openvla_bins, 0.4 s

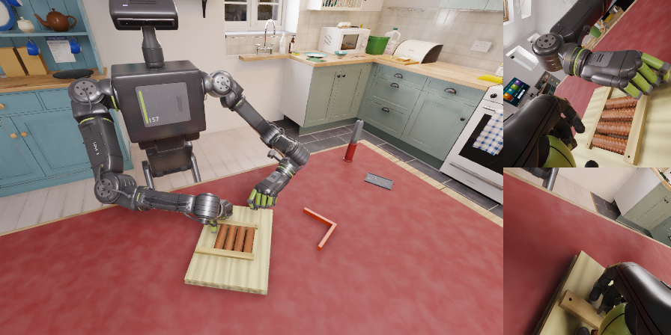R -122 201 845, 0 80 60, 14 -59 79, 21, tips 17 22 106, 17 72 107, 7 43 74, -10 40 66, -21 39 60. L 33 142 782, -16 95 27, 77 -5 63, 22, tips 16 -21 107, 17 -72 108, 6 -44 74, -10 -40 66, -21 -39 59. Base. Camera 681, 3 -81 -58

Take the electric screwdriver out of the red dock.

129 115 119 128 128 128 55 128 128 128 128 128 128 128 128 128 128 128 128 128 128 128 128 128 128 128 128 128 59 128 128 128 128 128 128 128 128 128 128 128 128 128 128 128 128 128 128
